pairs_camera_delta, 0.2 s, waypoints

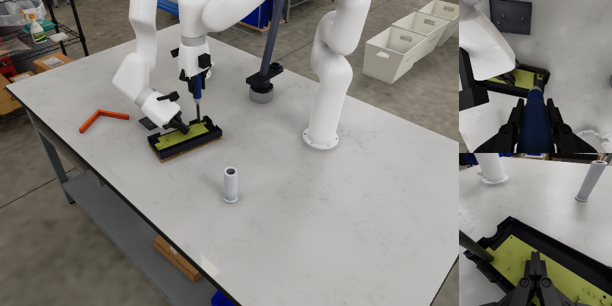R -163 -88 1254, 78 63 8, -41 60 -69, 0. L -110 -230 1206, 0 75 66, 68 -48 55, 34. Camera 818, 0 -75 -66

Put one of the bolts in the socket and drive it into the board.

R: position x=+0 y=+2 z=+2 | L: position x=+1 y=+4 z=+3 rotation rx=-0.1 ry=+0.4 rz=-0.5 grip=-34
